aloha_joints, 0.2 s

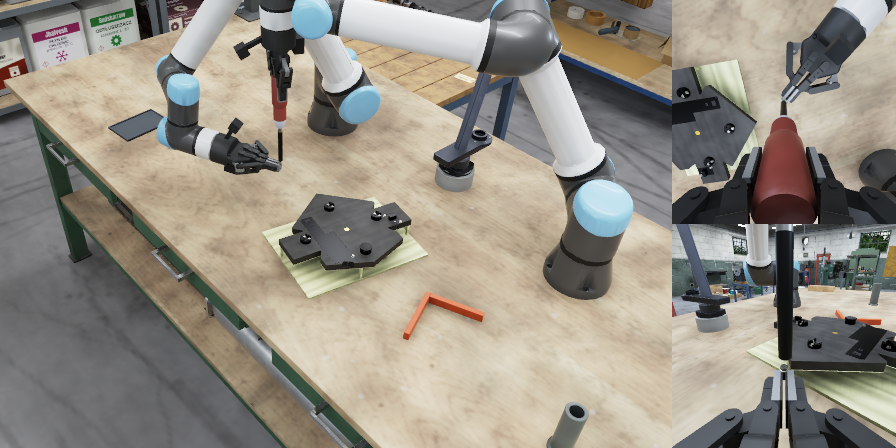R joints -20 29 113 59 50 5, 420 -247 102, -49 87 -10, 87 49 -1, 2. L joints 51 33 51 84 90 29, 409 -225 319, 0 0 -100, -38 -93 0, 36. Camera 1241 849 1063, -53 -55 -64, -74 67 4
[0.891, 0.579, 0.887, 1.463, 1.572, 0.505, 0.42, -0.356, 0.514, 1.968, 1.032, 0.878, 0.090, 0.02]

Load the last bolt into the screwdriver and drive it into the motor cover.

[0.891, 0.579, 0.886, 1.462, 1.572, 0.505, 0.00, -0.352, 0.521, 1.964, 1.023, 0.876, 0.074, 0.00]
